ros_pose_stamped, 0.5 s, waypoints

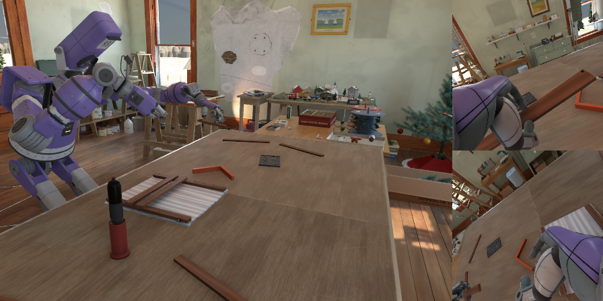R 593 -60 1049, -5 91 -41, 84 -18 -51, 21, tips 17 21 106, 17 71 107, 6 44 73, -10 40 65. L 612 331 915, 27 -27 -92, -96 -4 -27, 11, tips 18 -28 107, 18 -64 108, 6 -45 63, -10 -43 55. Base. Camera 1259 -990 1237, -38 88 -29, 91 41 2
right_pose: {position: {x: 0.5925, y: -0.0602, z: 1.0487}, orientation: {x: -0.731, y: -0.413, z: -0.240, w: 0.487}}
right_gripper: {position: 0.0211}
right_thumb: {thumb_x: 0.0168, thumb_y: 0.0215, thumb_z: 0.1063}
right_index: {index_x: 0.0168, index_y: 0.0714, index_z: 0.1071}
right_middle: {middle_x: 0.0063, middle_y: 0.0437, middle_z: 0.0725}
right_ring: {ring_x: -0.0100, ring_y: 0.0404, ring_z: 0.0647}
left_pose: {position: {x: 0.6118, y: 0.3306, z: 0.9154}, orientation: {x: 0.695, y: -0.692, z: 0.196, w: 0.002}}
left_gripper: {position: 0.0113}
left_thumb: {thumb_x: 0.0178, thumb_y: -0.0282, thumb_z: 0.1068}
left_index: {index_x: 0.0175, index_y: -0.0642, index_z: 0.1079}
left_middle: {middle_x: 0.0063, middle_y: -0.0447, middle_z: 0.0629}
left_ring: {ring_x: -0.0103, ring_y: -0.0430, ring_z: 0.0555}
base: {forward: 0.0000, left: 0.0000, turn_left: 0.000}

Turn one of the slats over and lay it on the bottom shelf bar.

right_pose: {position: {x: 0.5848, y: -0.0178, z: 1.0513}, orientation: {x: -0.726, y: -0.315, z: -0.164, w: 0.589}}
right_gripper: {position: 0.0245}
right_thumb: {thumb_x: 0.0171, thumb_y: 0.0199, thumb_z: 0.1064}
right_index: {index_x: 0.0162, index_y: 0.0737, index_z: 0.1080}
right_middle: {middle_x: 0.0061, middle_y: 0.0440, middle_z: 0.0740}
right_ring: {ring_x: -0.0098, ring_y: 0.0400, ring_z: 0.0668}
left_pose: {position: {x: 0.5993, y: 0.2883, z: 0.9535}, orientation: {x: 0.571, y: -0.757, z: 0.317, w: 0.010}}
left_gripper: {position: 0.0000}
left_thumb: {thumb_x: 0.0173, thumb_y: -0.0324, thumb_z: 0.1045}
left_index: {index_x: 0.0185, index_y: -0.0587, index_z: 0.1049}
left_middle: {middle_x: 0.0063, middle_y: -0.0445, middle_z: 0.0631}
left_ring: {ring_x: -0.0103, ring_y: -0.0429, ring_z: 0.0554}
base: {forward: 0.0001, left: -0.0003, turn_left: 0.000}
